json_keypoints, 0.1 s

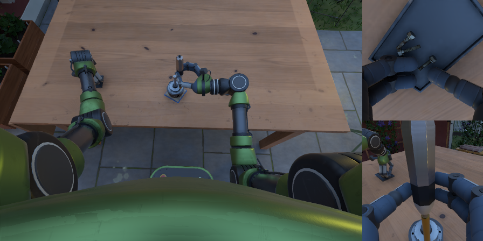R 542 18 225, 62 78 -12, 79 -62 4, 22, tips 0 -19 144, 12 20 146, -12 20 145. L 639 485 5, 0 -1 -100, 75 66 0, 11, tips 0 14 130, 12 -14 131, -12 -13 130. Base. Camera 90 3 825, 36 1 -93, 3 -100 0
{"right": {"points": [468.1, -75.7, 239.6, 525.6, 30.6, 224.0, 558.6, 4.7, 225.8], "thumb": [0.0, -19.4, 143.6], "index": [11.5, 20.0, 145.7], "middle": [-11.5, 19.7, 145.3]}, "left": {"points": [639.4, 485.8, 124.5, 651.1, 495.3, 4.5, 627.9, 474.9, 4.6], "thumb": [0.0, 14.3, 129.7], "index": [11.5, -13.9, 131.0], "middle": [-11.5, -13.5, 130.2]}, "base": [0.0, 0.0, 0.000]}

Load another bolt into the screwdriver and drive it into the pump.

{"right": {"points": [468.2, -75.5, 240.0, 531.5, 26.3, 224.7, 553.0, 9.4, 225.9], "thumb": [0.0, 3.0, 133.8], "index": [11.5, -1.2, 137.0], "middle": [-11.5, 0.5, 138.2]}, "left": {"points": [639.5, 485.6, 122.4, 650.3, 494.3, 2.4, 628.4, 475.1, 2.5], "thumb": [0.0, 13.3, 129.7], "index": [11.5, -10.9, 130.0], "middle": [-11.5, -11.5, 130.2]}, "base": [-0.2, 0.0, 0.000]}
